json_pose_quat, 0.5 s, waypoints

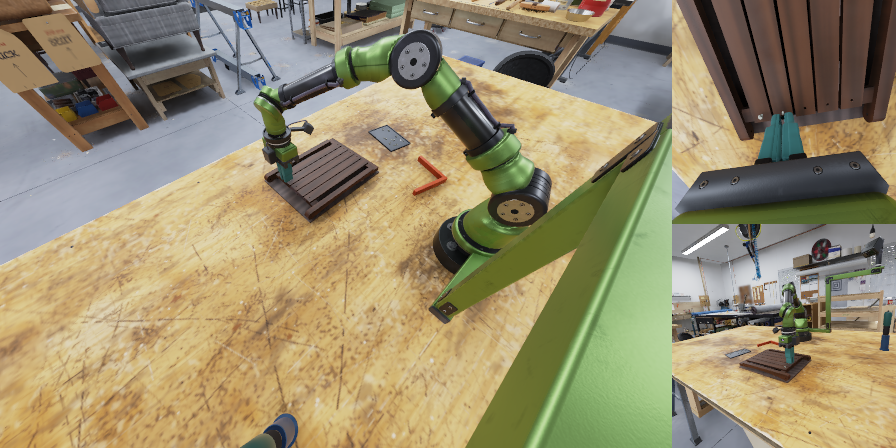R 507 205 59, 3 0 -100, -100 1 -3, 5. Camera 32 450 536, 41 -40 -82, -69 -72 0
{"arm": {"position": [0.507, 0.205, 0.059], "rotation": [0.010, -0.704, 0.710, -0.008], "gripper": 0.005}}

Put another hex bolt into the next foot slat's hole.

{"arm": {"position": [0.509, 0.204, 0.057], "rotation": [0.000, -0.707, 0.707, 0.002], "gripper": 0.000}}
